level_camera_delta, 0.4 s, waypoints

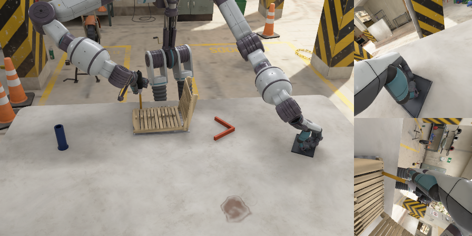R -123 812 1552, 84 44 31, -41 16 90, 0, tips 86 117 98, 31 58 100, 6 49 86. L 603 964 1239, 9 99 -7, -91 5 -42, 1, tips 24 -42 133, 27 -74 135, 8 -54 93. Base. Camera 966, 0 54 84, 100 0 0

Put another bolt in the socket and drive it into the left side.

R500502500501500499500t498501501i500500496m501502494 L500502500500500500499t500496500i501505500m500500500 B500500500
